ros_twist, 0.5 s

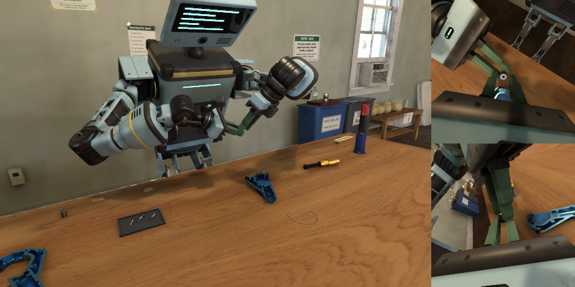R 457 -10 943, 0 90 -43, 86 -22 -45, 13. L 473 5 958, -52 -35 -78, -42 90 -13, 26. Base. Camera 1115 -438 1143, -85 44 -29, 47 88 -5

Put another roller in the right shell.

right_twist: {linear: {x: 0.000, y: 0.000, z: 0.000}, angular: {x: 0.00, y: 0.00, z: 0.00}}
right_gripper: {position: 0.027}
left_twist: {linear: {x: 0.000, y: 0.000, z: 0.000}, angular: {x: 0.00, y: 0.00, z: 0.00}}
left_gripper: {position: 0.000}
cmd_vel: {linear: {x: 0.000, y: 0.000}, angular: {z: 0.000}}
